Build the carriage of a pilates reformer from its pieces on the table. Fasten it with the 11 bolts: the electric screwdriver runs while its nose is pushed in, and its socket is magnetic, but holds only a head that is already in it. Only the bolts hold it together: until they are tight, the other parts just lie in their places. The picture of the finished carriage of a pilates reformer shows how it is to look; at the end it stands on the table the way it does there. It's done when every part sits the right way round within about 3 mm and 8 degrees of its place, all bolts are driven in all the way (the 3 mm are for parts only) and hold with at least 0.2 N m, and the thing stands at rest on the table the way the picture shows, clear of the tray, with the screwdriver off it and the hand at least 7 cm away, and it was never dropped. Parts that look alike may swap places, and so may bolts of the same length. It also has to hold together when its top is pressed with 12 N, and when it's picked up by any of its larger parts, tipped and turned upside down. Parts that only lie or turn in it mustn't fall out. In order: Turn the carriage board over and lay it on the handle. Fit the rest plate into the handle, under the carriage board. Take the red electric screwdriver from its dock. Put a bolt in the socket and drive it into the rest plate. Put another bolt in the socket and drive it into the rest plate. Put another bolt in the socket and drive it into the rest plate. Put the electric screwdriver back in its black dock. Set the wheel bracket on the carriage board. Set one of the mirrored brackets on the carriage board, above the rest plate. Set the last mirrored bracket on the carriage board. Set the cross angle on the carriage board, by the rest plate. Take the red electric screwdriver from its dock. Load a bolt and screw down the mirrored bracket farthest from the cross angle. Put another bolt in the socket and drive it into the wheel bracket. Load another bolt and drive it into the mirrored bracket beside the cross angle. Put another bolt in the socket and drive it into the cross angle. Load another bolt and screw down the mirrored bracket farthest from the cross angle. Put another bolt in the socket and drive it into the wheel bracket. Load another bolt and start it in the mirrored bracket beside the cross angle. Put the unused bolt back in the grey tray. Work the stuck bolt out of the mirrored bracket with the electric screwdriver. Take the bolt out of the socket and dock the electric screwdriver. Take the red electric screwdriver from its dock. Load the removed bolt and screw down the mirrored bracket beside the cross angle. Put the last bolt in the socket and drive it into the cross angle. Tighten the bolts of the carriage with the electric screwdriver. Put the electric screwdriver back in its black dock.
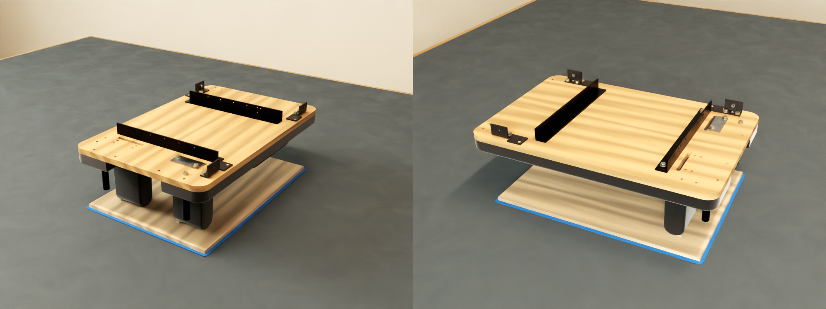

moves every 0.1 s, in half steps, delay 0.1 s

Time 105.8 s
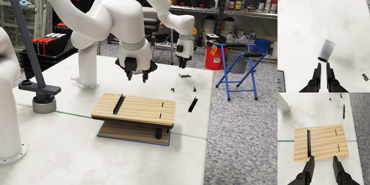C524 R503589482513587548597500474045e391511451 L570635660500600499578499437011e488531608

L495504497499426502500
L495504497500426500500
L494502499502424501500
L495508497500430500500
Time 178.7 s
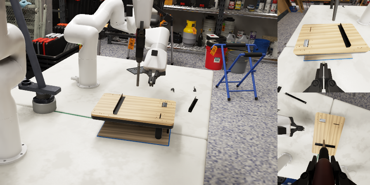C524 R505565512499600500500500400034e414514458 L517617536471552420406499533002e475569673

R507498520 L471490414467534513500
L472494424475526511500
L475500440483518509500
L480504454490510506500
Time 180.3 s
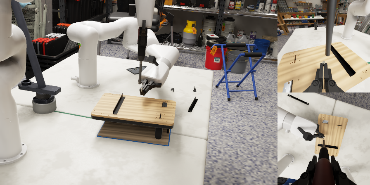C524 R505565514500600500500500400034e416514458 L510617518453535419413499550002e493586661

Le504412484
Le501402478
L500500500500500500500e497404473
L500500500e495412468
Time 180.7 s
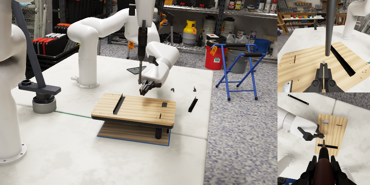C524 R505565514499600500500500400034e416514458 L510617518453535419413499550002e493567657

Le492412461
Le487416458
Le483416449
L500500500e480418442
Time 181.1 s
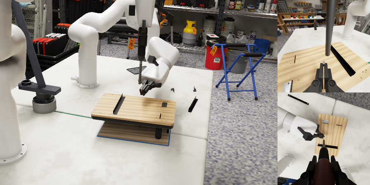C524 R505565514499600500500500400034e416514458 L509617518453535419414499550002e491549648

Le477422436
Le470422428
Le467428421
Le464438417
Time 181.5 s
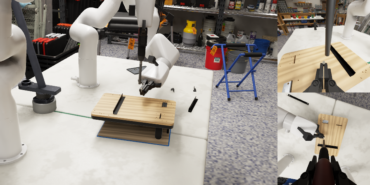C524 R505565514499600500500500400034e416514458 L509617517453535419414499550002e485533633

Le464446417
Le465458425
hold
L500500500e492492482
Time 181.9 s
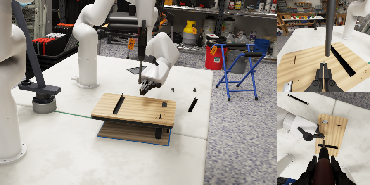C524 R505565514499600500500500400034e416514458 L509617517453535419414499550002e479524619

hold
hold
hold
hold
hold
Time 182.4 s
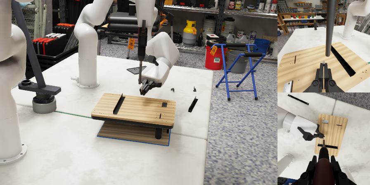C524 R505565514500600500500500400034e416514458 L510617517453535419414499550002e479524618

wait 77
L498496499
L496492500
L491488500
L488484500
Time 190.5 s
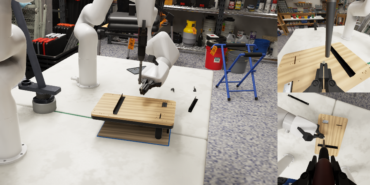C524 R505565514500600500500500400034e416514458 L509616517453535419413499550002e477523618

L489484499
L496486500
L497492501
L499494502
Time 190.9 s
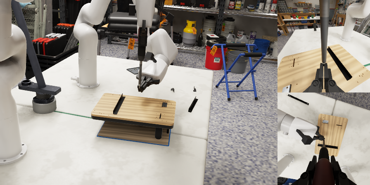C524 R505565514500600500500500400034e416514458 L507613517453535419413499550002e474521617

hold
hold
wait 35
R500500500500502500500
R500500500500516500500
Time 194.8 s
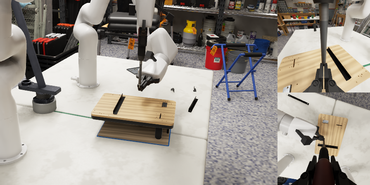C524 R505565514499600500500500400034e416514458 L507612517453535419414499550002e474521617

R500498500500534500500
R500498500498544499500 L501498498
R500500500498546499500
R500500500500546500500
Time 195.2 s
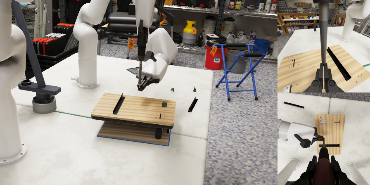C524 R505565514500600499475499403034e416514458 L507612517453535419414499550002e474521617

R501500498500546500500
R500500500500546500500
R499500502500548500500
R498500499500546500500
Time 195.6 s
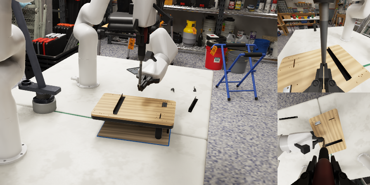C524 R505565514500600500444499417034e416514458 L507612517453535419414499550002e474521617

R500500500500546500500
R498498499500546500500
R500500500500542500500
R498500499500538500500
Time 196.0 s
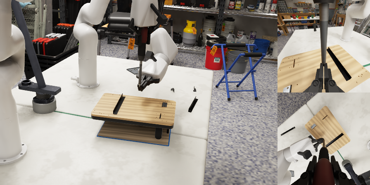C524 R505565514500600500417500444034e415514459 L507612517453535419414499550002e474521617

R499500502500532500500
R500500500500520500500
R500500500
hold
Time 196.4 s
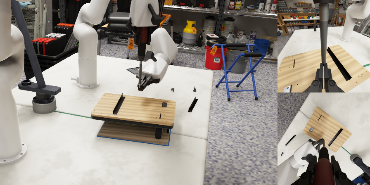C524 R505565514500600499409500458034e415514459 L507612517453535419414499550002e474521617

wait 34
L500500500
L500502500
hold
L500502500
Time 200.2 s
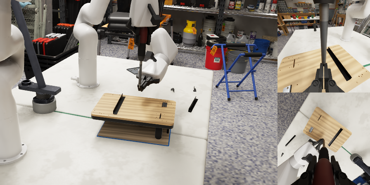C524 R505565514500600499409500458034e415514459 L507613517453535419414499550002e474521618

L500502500
hold
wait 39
L499498502
L499496502
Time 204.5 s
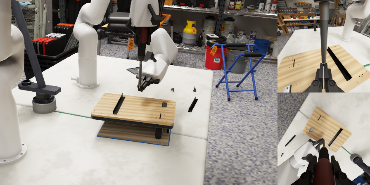C524 R505565514500600499409500458034e415514459 L507613517453535419414499550002e474521618

L501498503
L499498502
L500498500
R500498500500488500500
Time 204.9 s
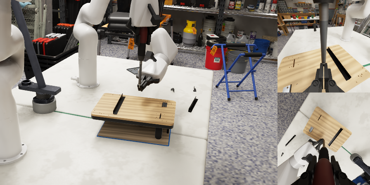C524 R505565514500600500409500458034e415514459 L507612518453535419413499550002e474521618

R500498500500470500500
R500500500500458500500 L498498499
R499500502500454500500
R501500503500454500500
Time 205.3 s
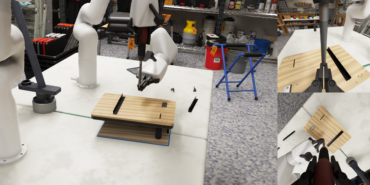C524 R505565514500600500421500438034e416514459 L507612517453535419413499550002e474521618

R502500501500454500500
R501500498500454500500
R501500498500454500500
R500500500500452500500
